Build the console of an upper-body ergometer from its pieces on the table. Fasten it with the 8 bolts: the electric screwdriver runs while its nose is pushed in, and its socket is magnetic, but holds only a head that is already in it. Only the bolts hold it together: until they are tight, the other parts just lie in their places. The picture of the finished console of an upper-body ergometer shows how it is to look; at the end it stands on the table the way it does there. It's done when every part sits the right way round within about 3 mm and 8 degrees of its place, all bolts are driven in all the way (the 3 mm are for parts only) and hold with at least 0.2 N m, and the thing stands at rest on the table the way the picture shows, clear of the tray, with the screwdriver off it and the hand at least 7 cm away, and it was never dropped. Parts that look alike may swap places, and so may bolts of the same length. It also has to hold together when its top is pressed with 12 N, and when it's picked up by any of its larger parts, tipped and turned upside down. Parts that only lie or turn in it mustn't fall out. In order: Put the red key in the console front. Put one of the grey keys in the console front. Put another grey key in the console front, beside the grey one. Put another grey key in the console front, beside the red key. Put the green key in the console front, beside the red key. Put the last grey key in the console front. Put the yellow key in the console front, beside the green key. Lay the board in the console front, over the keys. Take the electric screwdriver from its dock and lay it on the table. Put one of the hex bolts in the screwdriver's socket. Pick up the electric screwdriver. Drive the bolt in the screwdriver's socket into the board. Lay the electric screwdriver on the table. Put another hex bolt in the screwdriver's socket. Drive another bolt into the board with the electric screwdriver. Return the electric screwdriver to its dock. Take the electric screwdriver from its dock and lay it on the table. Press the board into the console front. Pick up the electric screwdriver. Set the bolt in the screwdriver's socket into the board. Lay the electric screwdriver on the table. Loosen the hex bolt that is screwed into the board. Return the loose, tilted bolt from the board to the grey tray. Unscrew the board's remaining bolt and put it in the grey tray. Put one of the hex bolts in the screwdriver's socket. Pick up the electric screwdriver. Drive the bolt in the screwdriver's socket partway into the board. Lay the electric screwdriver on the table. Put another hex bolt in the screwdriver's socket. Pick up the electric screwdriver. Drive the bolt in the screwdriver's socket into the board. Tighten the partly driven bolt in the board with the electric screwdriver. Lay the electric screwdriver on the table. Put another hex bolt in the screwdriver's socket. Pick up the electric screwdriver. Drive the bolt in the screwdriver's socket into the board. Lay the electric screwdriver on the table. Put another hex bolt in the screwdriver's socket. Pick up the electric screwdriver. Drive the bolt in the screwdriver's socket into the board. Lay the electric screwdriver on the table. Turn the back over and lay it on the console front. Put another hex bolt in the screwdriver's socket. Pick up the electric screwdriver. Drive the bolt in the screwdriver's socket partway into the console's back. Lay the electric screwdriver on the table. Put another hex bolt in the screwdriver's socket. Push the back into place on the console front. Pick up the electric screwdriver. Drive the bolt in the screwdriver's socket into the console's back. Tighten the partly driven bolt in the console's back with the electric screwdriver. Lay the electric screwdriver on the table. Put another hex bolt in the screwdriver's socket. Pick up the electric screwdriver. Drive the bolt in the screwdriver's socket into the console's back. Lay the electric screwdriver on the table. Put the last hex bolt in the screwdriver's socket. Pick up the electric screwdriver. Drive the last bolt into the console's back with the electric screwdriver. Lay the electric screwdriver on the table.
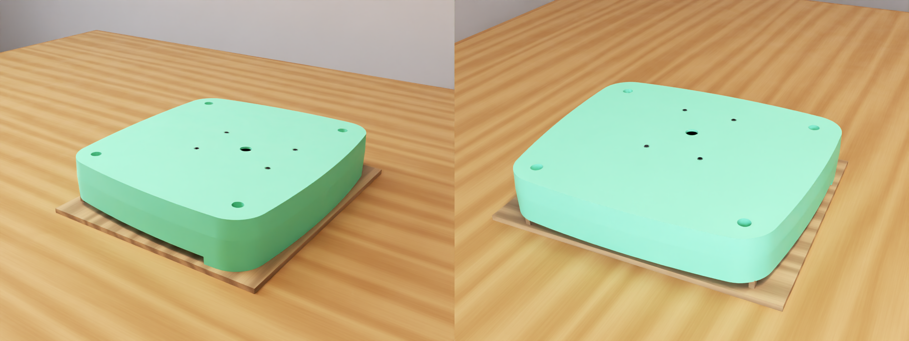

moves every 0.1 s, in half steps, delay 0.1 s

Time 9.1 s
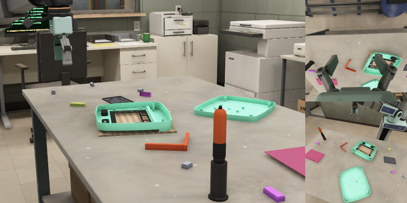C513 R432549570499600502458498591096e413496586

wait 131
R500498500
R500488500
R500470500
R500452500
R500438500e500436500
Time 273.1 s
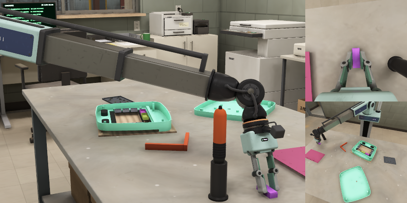C513 R568614496513590459406498465020e535556526

R460502563
R460500563
R460500563
R463500559
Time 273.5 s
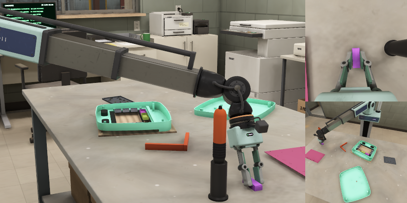C513 R561614507513590459406498465020e528556536

R468500551
R476502544
R483502533
R489502521
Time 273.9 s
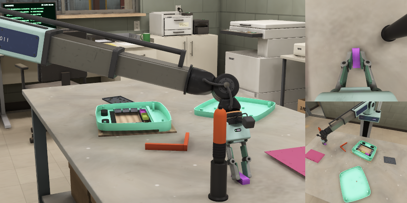C513 R556614516513590459406498465020e522556544

hold
hold
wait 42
R500500500500500500517
hold
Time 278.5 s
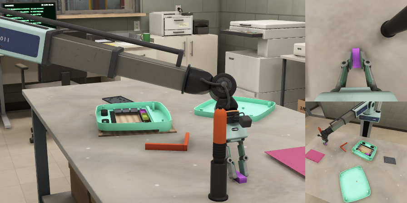C513 R555615518513590459406498465020e521556547

hold
hold
R500490500
R500472500
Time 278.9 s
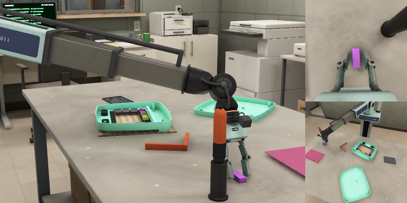C513 R555615518513590459406498465037e521556547

R501458502503504497500
R499454503508514493500
R496466506514528486503
R494484507520542479500
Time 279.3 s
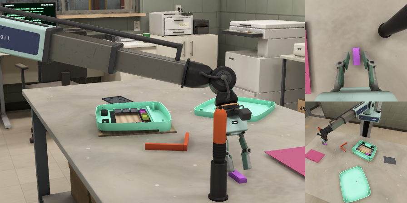C513 R555609518513591460405500468037e521551546

R495500508527552475505
R497508508530556473500
R497510510530558473500
R497508510531560475500
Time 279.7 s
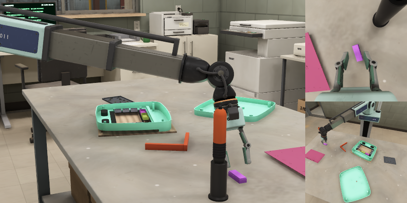C513 R554607519516594469401515496042e518548543

R498508511531560475504
R497506510532560477500
R497506510532560479500
R497504510533560481500
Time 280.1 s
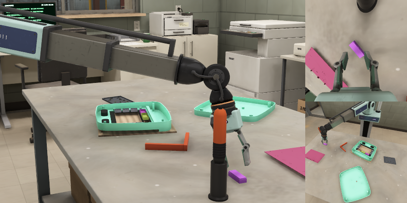C513 R553609521520596480410526535046e515548539

R497504510533560481503
R497502510534560482500
R499502509535560484500
R498500507535560486500
